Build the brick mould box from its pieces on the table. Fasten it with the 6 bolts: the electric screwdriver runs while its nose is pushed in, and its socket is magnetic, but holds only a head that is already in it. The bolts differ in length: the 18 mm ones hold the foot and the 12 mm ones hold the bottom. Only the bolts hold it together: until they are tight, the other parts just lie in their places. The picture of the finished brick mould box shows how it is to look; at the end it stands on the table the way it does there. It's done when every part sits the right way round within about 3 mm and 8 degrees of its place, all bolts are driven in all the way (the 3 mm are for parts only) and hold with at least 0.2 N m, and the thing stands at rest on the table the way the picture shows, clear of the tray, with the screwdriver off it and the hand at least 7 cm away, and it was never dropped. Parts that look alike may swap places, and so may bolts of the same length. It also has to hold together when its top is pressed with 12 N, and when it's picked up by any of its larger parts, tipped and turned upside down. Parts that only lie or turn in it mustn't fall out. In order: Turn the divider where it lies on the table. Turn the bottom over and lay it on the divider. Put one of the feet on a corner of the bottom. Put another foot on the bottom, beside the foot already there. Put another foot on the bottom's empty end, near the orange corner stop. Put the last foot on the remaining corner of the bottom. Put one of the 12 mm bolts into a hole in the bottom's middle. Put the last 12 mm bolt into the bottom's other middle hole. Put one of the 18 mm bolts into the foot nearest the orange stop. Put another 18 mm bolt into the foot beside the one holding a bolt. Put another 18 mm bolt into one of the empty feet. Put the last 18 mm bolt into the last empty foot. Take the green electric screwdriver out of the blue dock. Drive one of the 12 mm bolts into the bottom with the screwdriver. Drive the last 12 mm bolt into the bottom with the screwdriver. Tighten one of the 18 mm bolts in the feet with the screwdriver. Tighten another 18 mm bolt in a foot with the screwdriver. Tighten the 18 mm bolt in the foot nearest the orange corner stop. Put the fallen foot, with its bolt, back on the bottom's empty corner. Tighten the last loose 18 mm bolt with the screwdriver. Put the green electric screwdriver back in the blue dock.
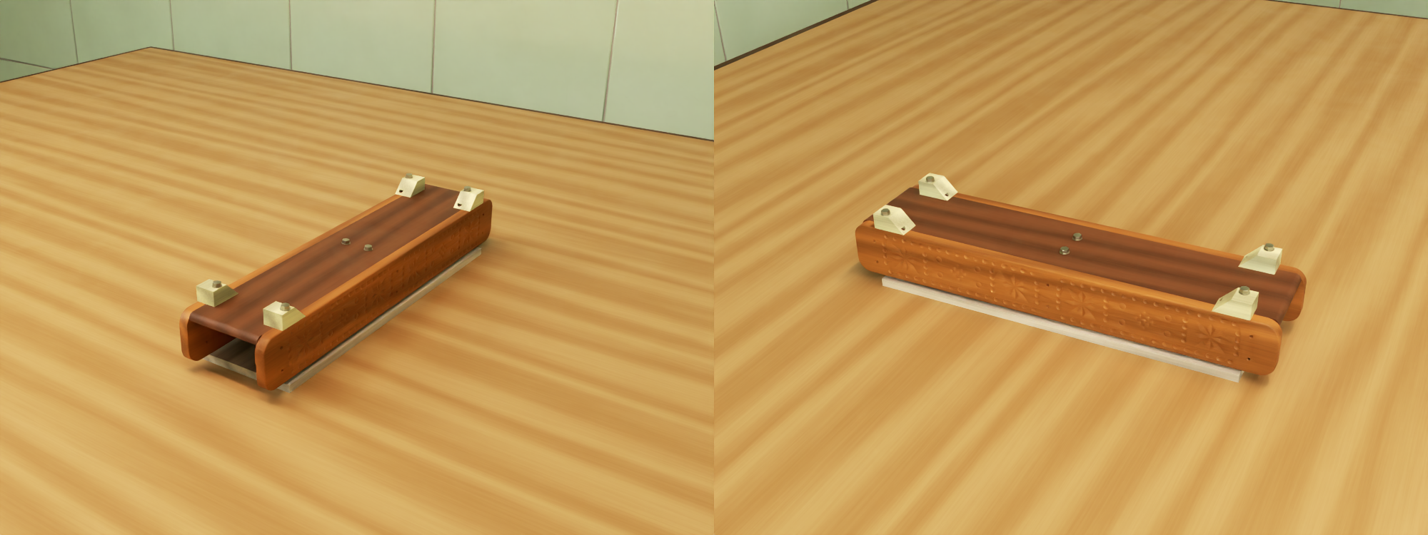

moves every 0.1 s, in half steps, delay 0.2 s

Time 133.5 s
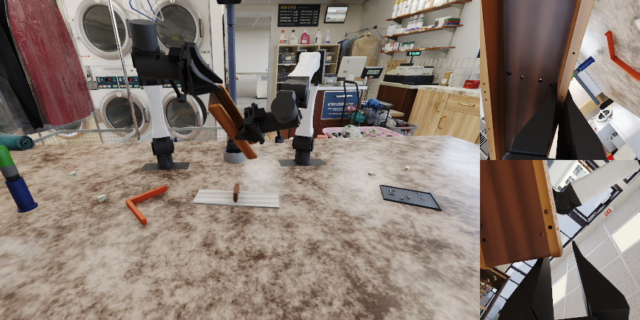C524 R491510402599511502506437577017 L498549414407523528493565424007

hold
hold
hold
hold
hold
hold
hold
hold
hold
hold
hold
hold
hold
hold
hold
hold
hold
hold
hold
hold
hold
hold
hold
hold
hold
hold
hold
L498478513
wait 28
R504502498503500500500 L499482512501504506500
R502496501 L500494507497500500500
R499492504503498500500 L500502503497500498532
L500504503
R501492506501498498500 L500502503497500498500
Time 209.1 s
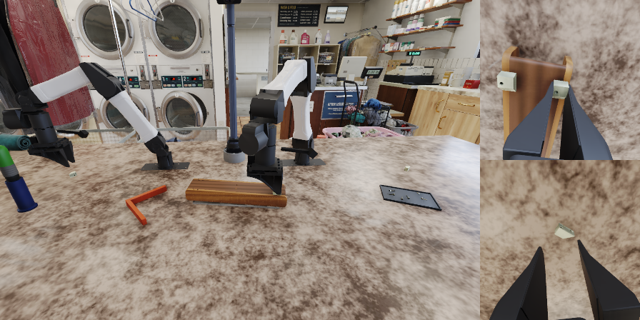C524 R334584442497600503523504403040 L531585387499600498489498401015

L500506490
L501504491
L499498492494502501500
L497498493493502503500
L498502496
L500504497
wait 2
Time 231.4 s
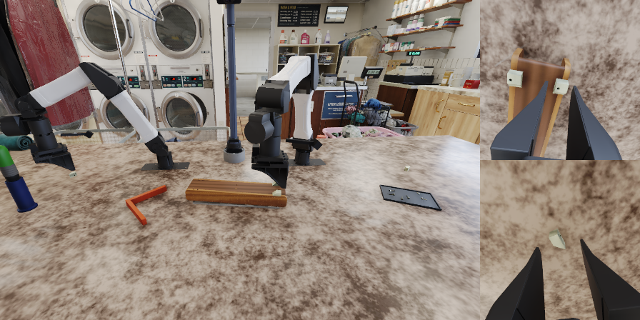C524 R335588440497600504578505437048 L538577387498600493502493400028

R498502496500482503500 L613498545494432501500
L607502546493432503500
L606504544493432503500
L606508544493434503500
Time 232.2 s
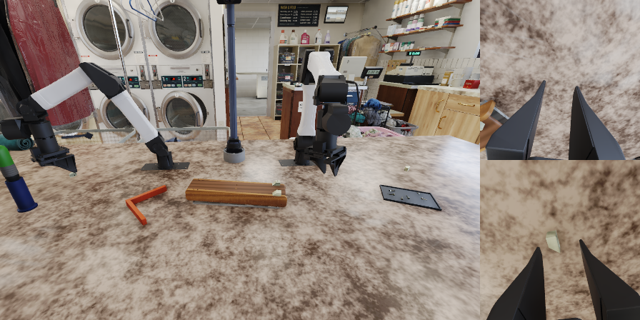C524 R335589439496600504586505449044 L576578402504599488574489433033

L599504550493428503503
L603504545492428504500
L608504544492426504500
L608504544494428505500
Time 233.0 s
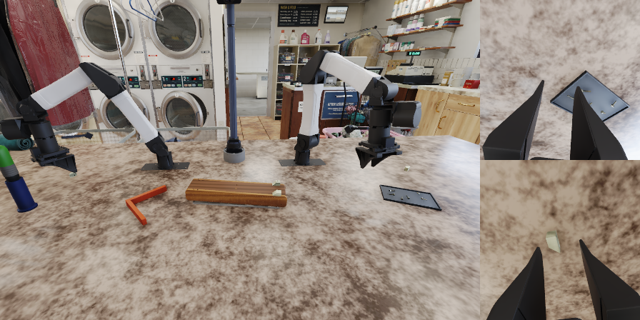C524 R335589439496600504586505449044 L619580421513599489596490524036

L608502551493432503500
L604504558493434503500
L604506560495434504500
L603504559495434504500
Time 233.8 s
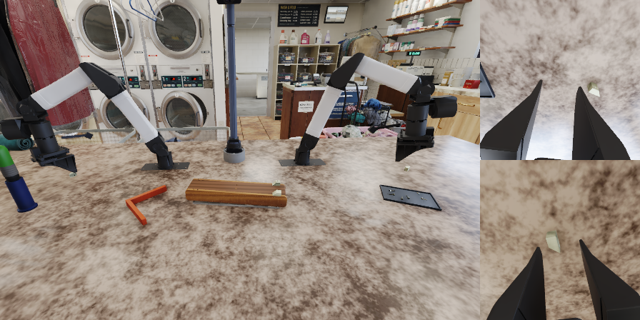C524 R335589439496600504586505449044 L656580440519598495549495587040

L548520533498468503500
L536522525497476500500
L526518516498484499500
L516510509
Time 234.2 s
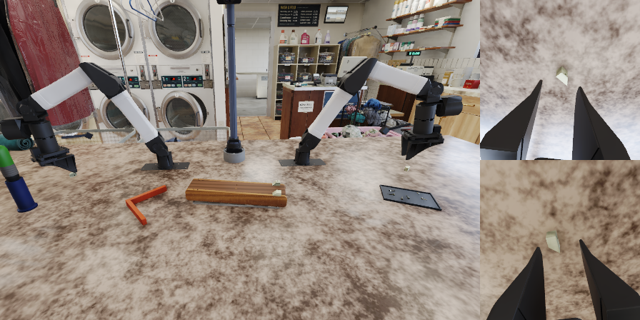C524 R335589439496600504586505449044 L669582447520598498524497597040

hold
hold
hold
hold
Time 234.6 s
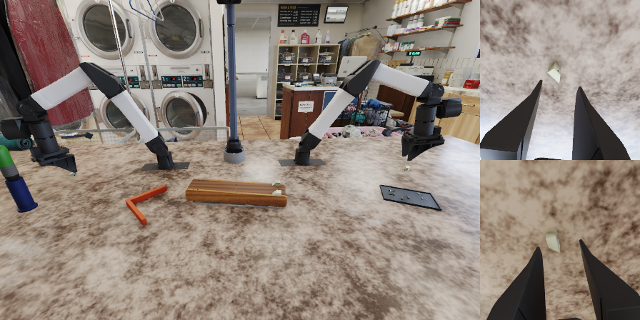C524 R335589439497600504586505449044 L671584449520598498518498598040

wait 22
R500498500500496503500
R503516500500496500500
R507534500501496498500
R506526499500500500500
R503508495498500503500
R506498495
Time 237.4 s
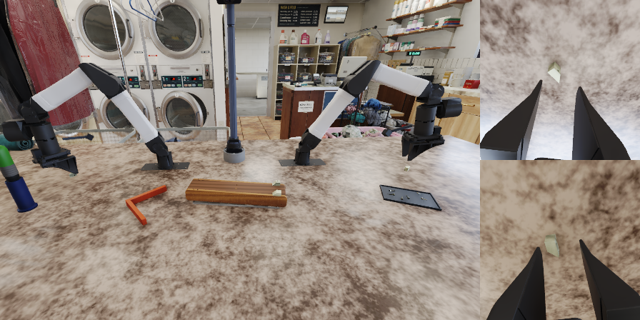C524 R336593439497600504587505450044 L671584449520598498518498598040

R513496495500500500500
R515492493
R514486490
R514486490499502502500
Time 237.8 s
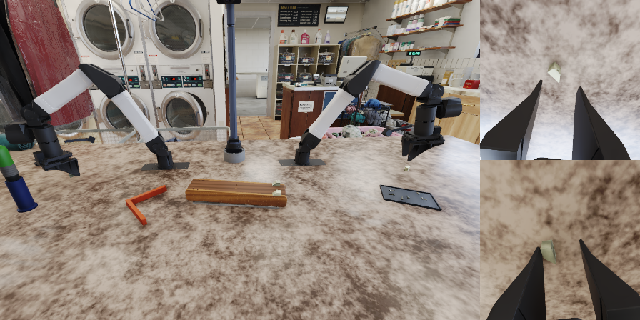C524 R337594439497600504587504450044 L671584449520598498518498598040

R515488489
R517490490
R518488491
hold
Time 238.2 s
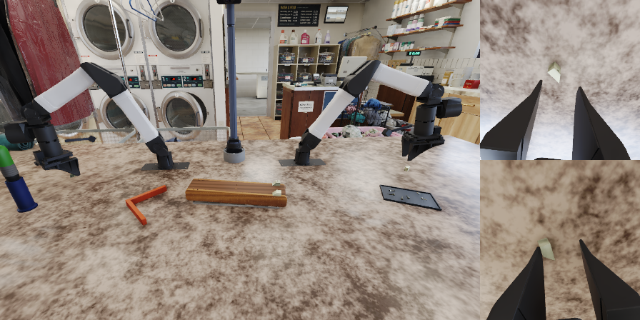C524 R339592437496600503586505450044 L671584449520598498518498598040

R509490497
hold
hold
hold
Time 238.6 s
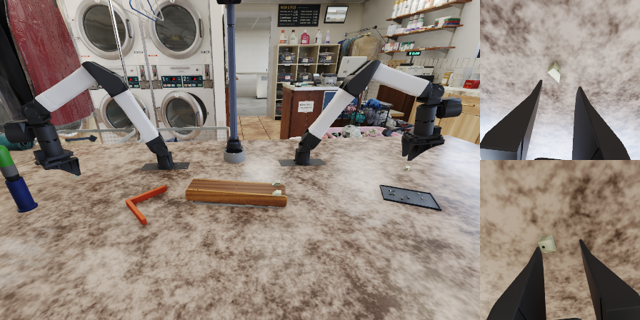C524 R340592436497600503586505450044 L671584449520598498518498598040

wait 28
L506506502
hold
hold
hold
hold
hold
hold
hold
hold
R506494499500500500494
R494498508
R475502522501498498488
R472512522
R479526517501500498496
R493530507
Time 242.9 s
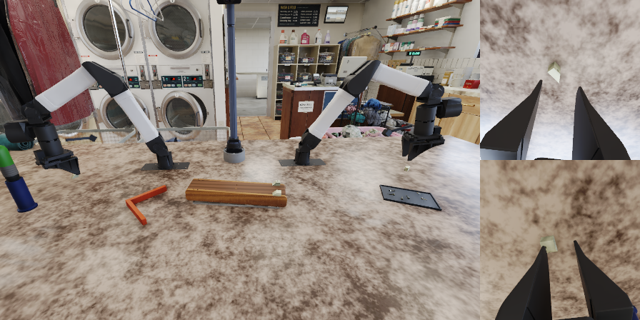C524 R338591438497600504587505450032 L671584449520598498518498598040

R497526500
R502520504
R504516505
hold
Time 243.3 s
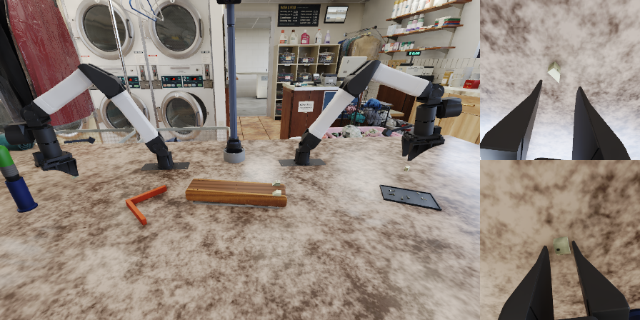C524 R336594439496600503587505450028 L671584449520598498518498598040

R505512503502500497472
hold
hold
hold
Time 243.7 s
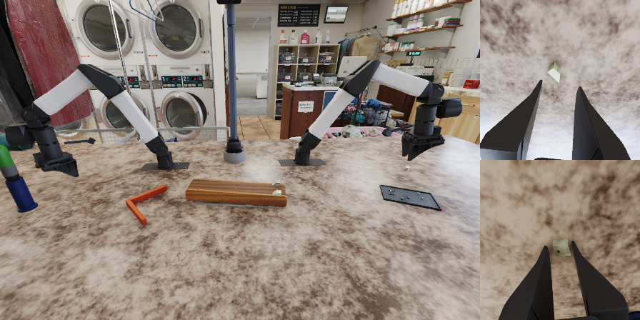C524 R336595439496600504587505450015 L671584449520598498518498598040

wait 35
R503508502
R505486496500496500500
R511460488498490503500
R537448475498480503500
R566448461499470502500
R589464452497460500500
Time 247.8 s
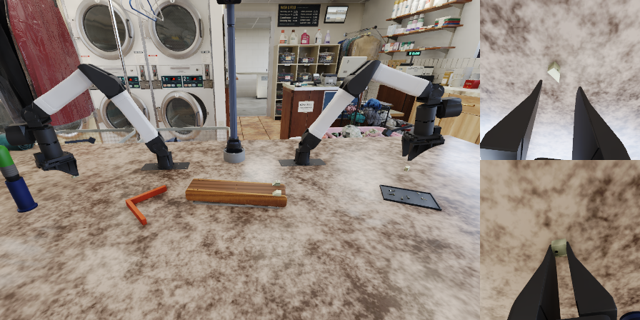C524 R338593439497600504588504452015 L671584449520598498518498598040

R598480454497454500500
R607488455498450499500
R612490454500448497500
R619492456500448497500
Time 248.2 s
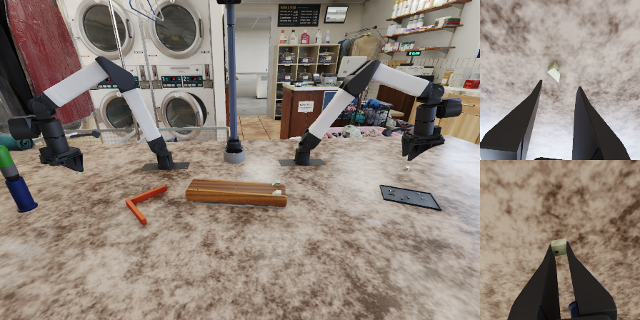C524 R354587429496600502597504477015 L671584449520598498518498598040

R621494463502450497500
R621494467502450497500
R618492468501450496500
R618490468500450497500
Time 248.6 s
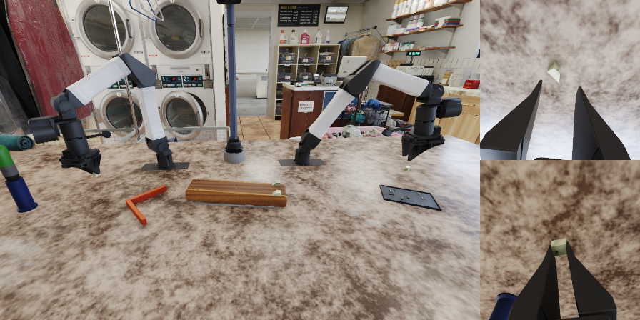C524 R376586420497600501599503510015 L671584449520598498518498598040

R618490468501448498500
R617492462501446498500
R616494456502446497500
R616490459502448497500
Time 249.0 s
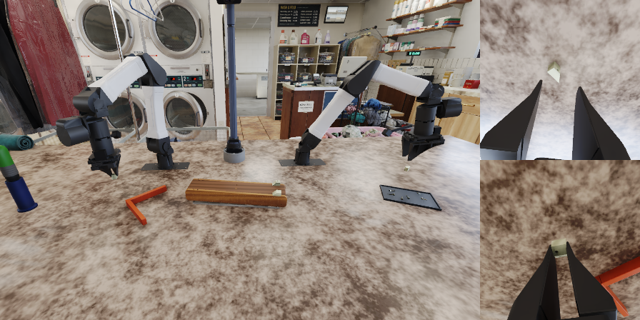C524 R397584412498600499590502543015 L671584449520598498518498598040

R620484461501450498500
R621484467501450498500
R619488473503452500500
R619490473503450500500
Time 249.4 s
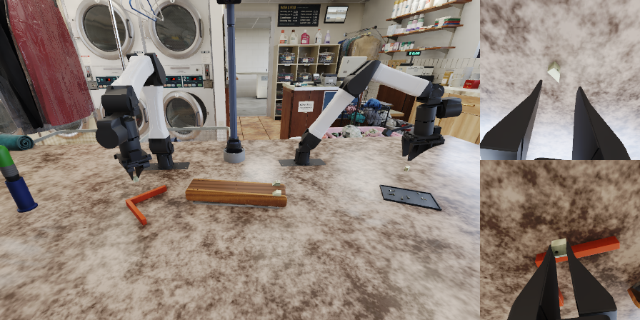C524 R420582405500600499570501572015 L671584449520598498518498598040

R617490469502450501500
R613486464499450502500
R608484461499452504500
R596488467499458504500
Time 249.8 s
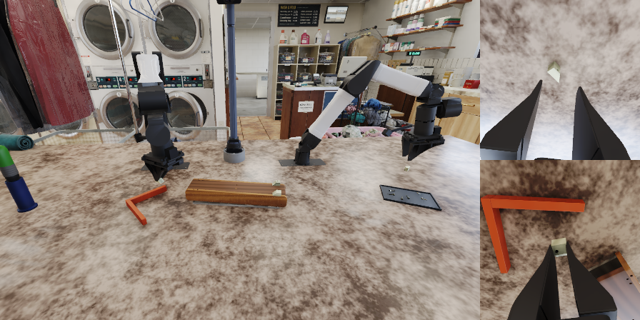C524 R442581399501600499543500590015 L671584449520598498518498598040

R583498475500464503500
R569506485500472500500
R556512490501478498500
R537518499503486500500
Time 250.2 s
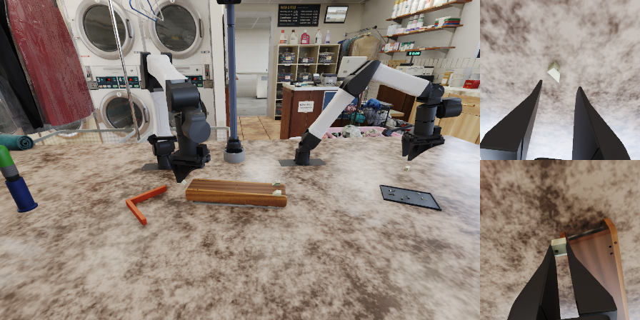C524 R458579393501600499521501598015 L671584449520598498518498598040

R521522505503490500500
R514520505503492500500
R508518506
R504516505
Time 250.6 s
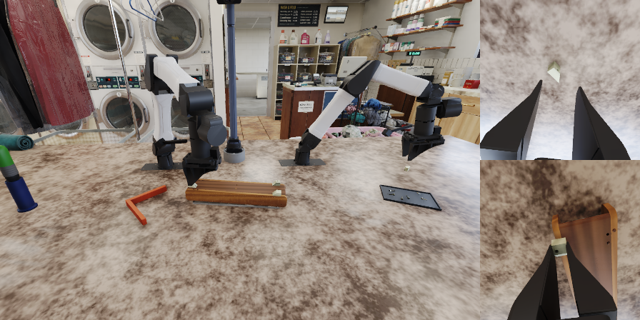C524 R465581393501600499511501599015 L671584449520598498518498598040

hold
hold
hold
hold
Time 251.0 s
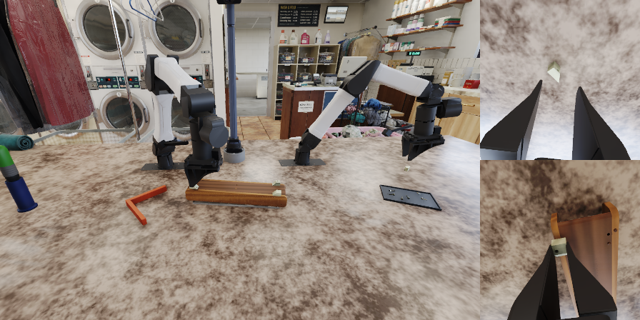C524 R465582393501600499510500600015 L671584449520598498518498598040

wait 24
R503510502502496497500
R500508500500498493500
R500508500500498493500
R500508500
R500508500501500496500
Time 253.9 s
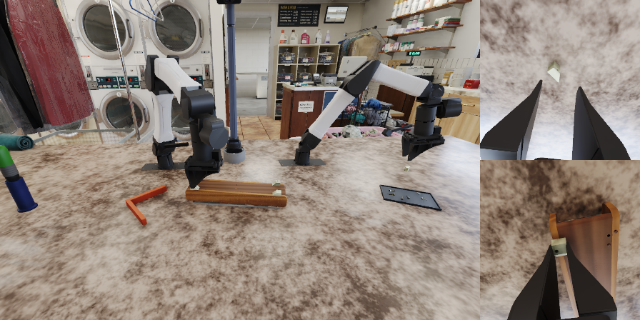C524 R466584393503600500509500600015 L671584449520598498518498598040

R499510502501500498500
R501508498
R503504492500500497500
R504502491
R503502492501500498500
R503500495
R502498497497498498500
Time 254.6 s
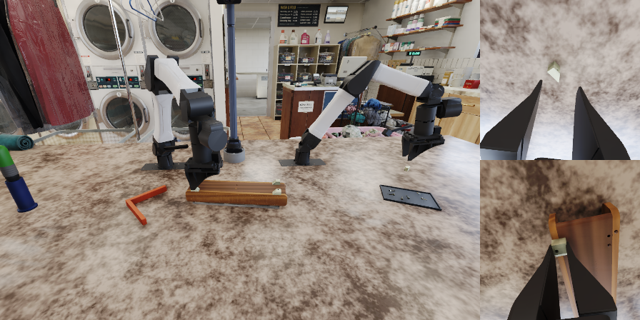C524 R466585393504600501510499600015 L671584449520598498518498598040

R503500500
R500504503498500496500
R500506503500500497500
hold
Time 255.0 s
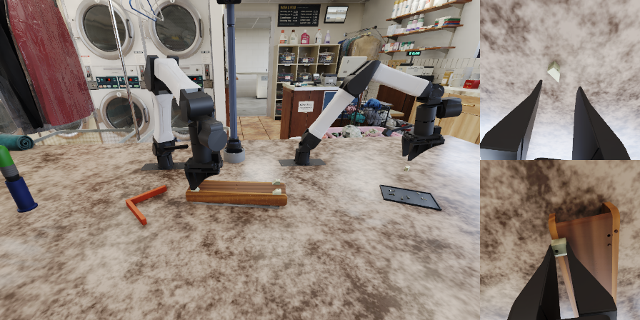C524 R466585393505600500509499600015 L671584449520598498518498598040

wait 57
R500504503501500498514
R500504503500500497513 L504508501500490503500
R502502501 L504508501499480504505
R501490498 L506510499499466504500
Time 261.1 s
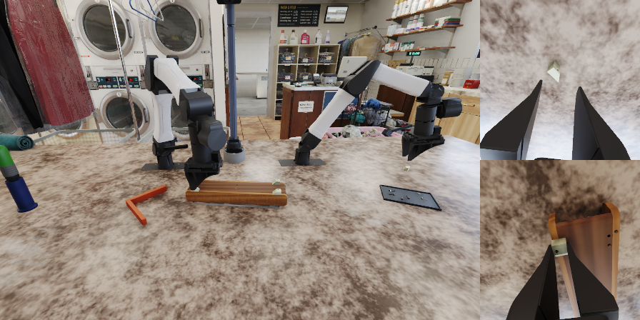C524 R466585393505600500509500600028 L671584449520598499516498599040

R503478495497500498500 L507512497498454506500
R505466493495498497500 L509514497498440506500
R504460491 L514516498497432508500
R489454485493510495500 L514516498498430506500
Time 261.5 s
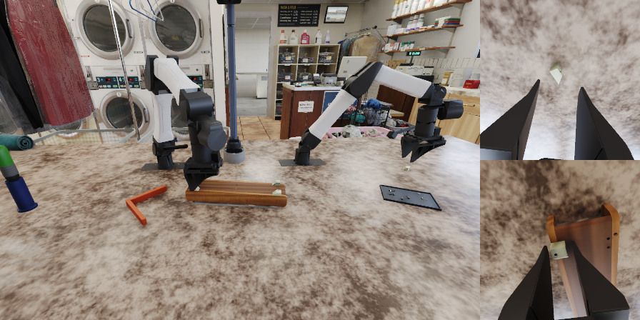C524 R466584393504600500509499600028 L672585448518598501495500600045

R466450479490526493500 L516518499498434506503
R436454470487546491500 L514518500501444506500
R413460464482560490500 L514516500502454504497
R396468467482570490500 L513516502502464504500
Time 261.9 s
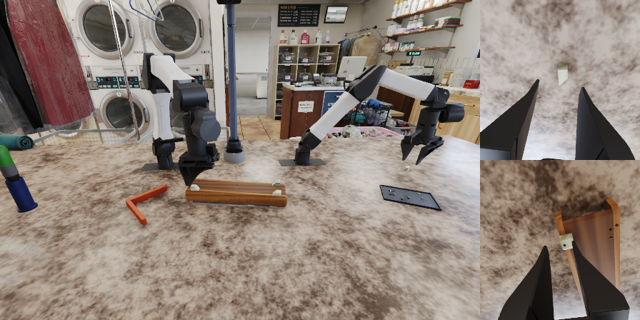C524 R460577390507600495523504597028 L675588447512599506450501587048

R391474475484572489500 L509514504500474503500
R388474483484572489500 L508514503500484503500
R389472491481570489500 L503510502502490501500
R399474498481566489500 L502508504
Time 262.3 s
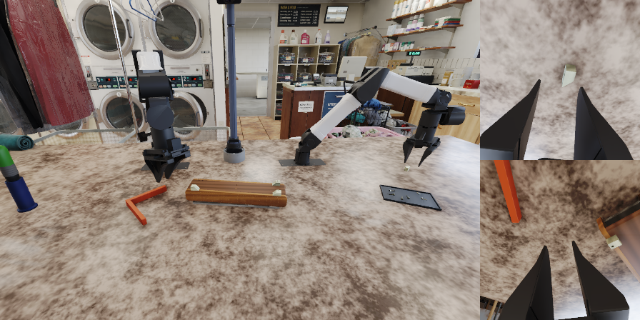C524 R440572384508598480564510576028 L676589446510599508436501577043

R409480505481562492500
R421484508483554493500
R433484512487546494500
R448486512489534495500
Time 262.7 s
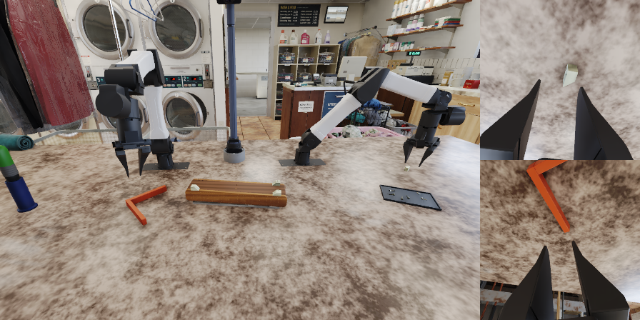C524 R423568384503594467589512544028 L677589446510599508435501576043

R463490508491526496500
R478494507494516498500
hold
hold
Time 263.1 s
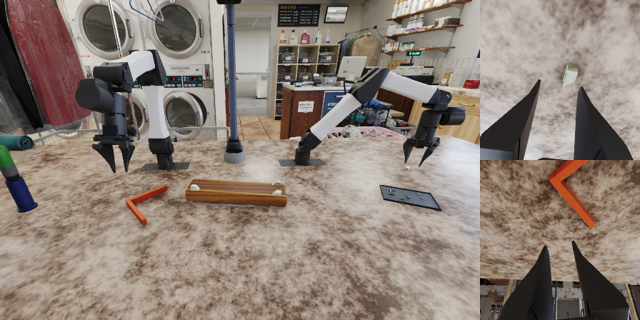C524 R416566385500593463595512528028 L677589446510599508435501576043

R497498500
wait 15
L499512502
L497530498500502503500
L495544494502504504500
L496538492
L499522492502500501500
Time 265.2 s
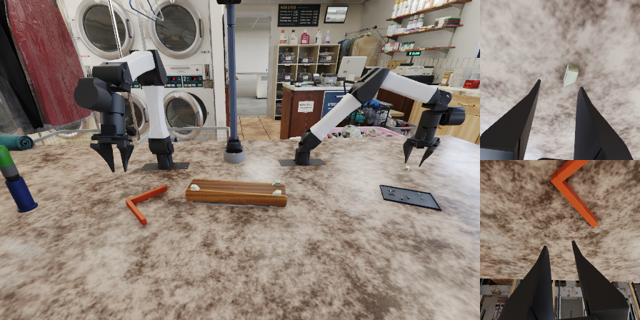C524 R415566385499593462596512527028 L677591446511599508435501576043

L501512491502500501500
L502510490
L506506487500500503500
L511502488
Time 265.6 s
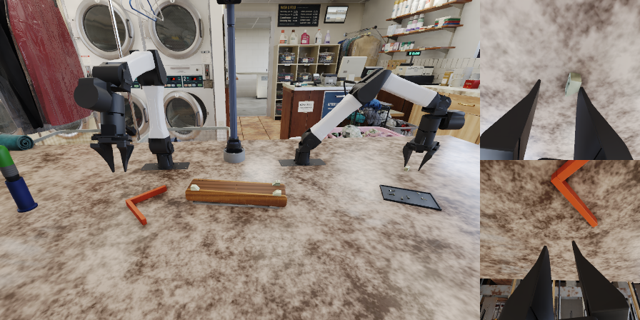C524 R415566385499593462596512527028 L677593445510599508436500577043

L511500488
L511498488
L509498487
L509500487
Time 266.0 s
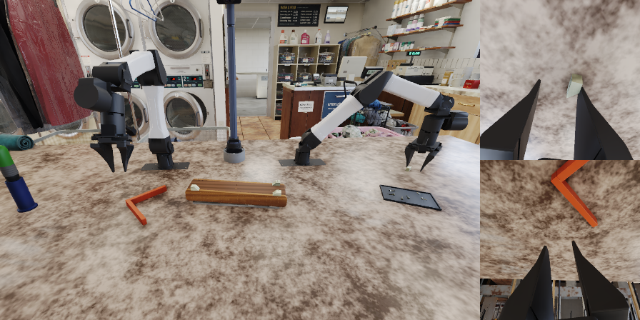C524 R415566385499593462596512527028 L678593443510599508436500577043

hold
hold
hold
hold
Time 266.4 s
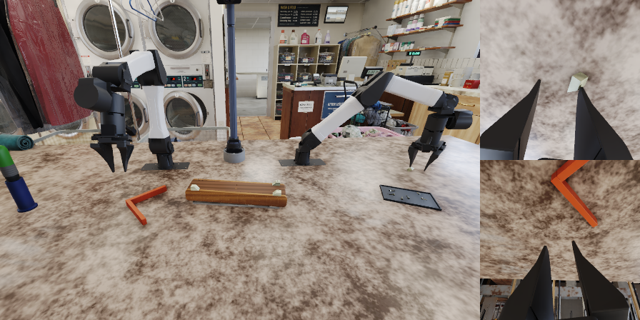C524 R415566385499593462596512527028 L679592442510599508436500577043

hold
hold
hold
hold
hold
R497498500
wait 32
L496506499499500504494
L485508507492500511500
L475512514485500519494
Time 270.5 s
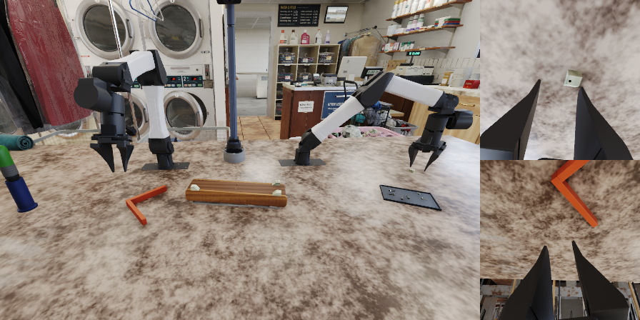C524 R415566385499593462596512527028 L679592442510599508436500577037

L481522516487500518500
L491532513495500511496
L495532507
L497526505
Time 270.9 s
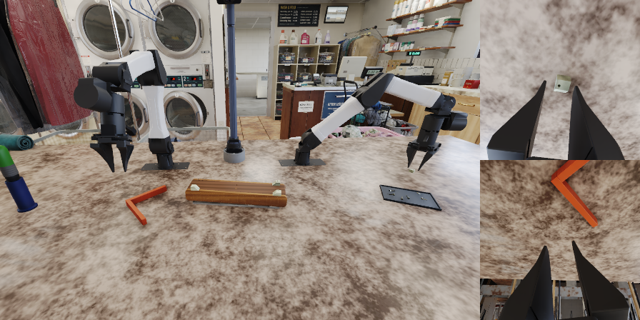C524 R415566385499593462596512527028 L676593444502600501436500577027

hold
hold
hold
L496514502498500503472
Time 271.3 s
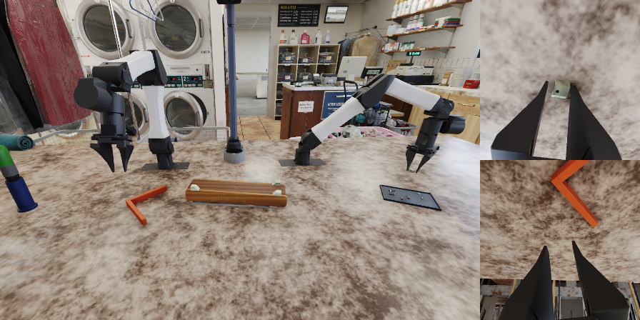C524 R415566385499593462596512527028 L676595444502600501436500577027

hold
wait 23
L499506502499498502500
L502486497498488499500
L505468493498474496500
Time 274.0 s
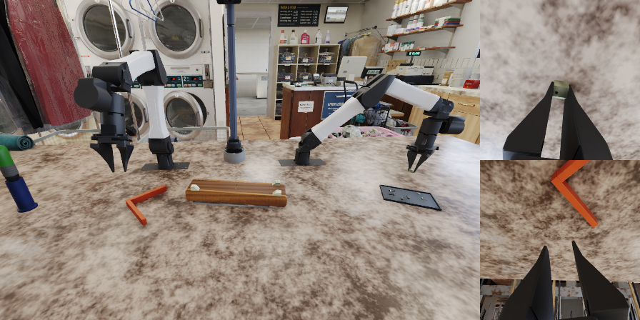C524 R415566385499593462596512527028 L676596444502600501435500576015

L502462494497458498500
L501462496496444495500
L504464498496434495500
L506470499496432495500
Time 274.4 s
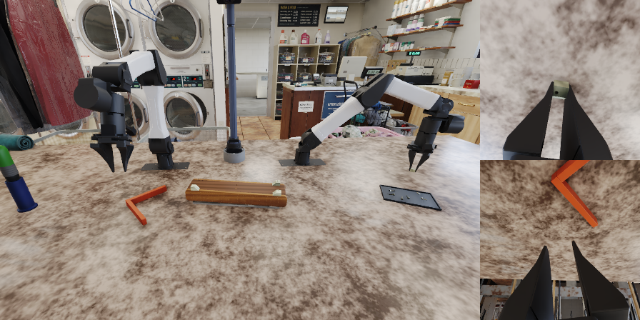C524 R415566385499593462596512527028 L676593443501600501419500559015

L509482501496436495500
L504494505497446498500
L503504507497458498500
L503512507497470498500
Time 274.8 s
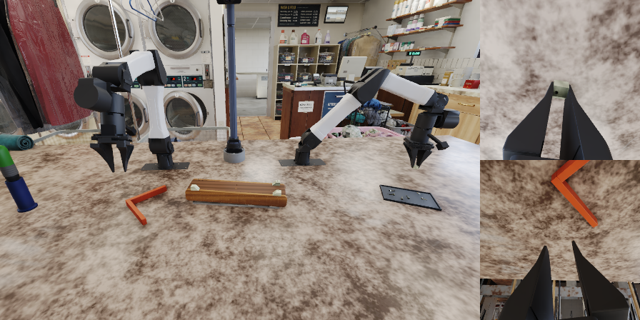C524 R415566385499593462596512527028 L677591443503600500404502526015

L500524503497480500500
L500532500498488503500
L500526500
L500524500499496502500
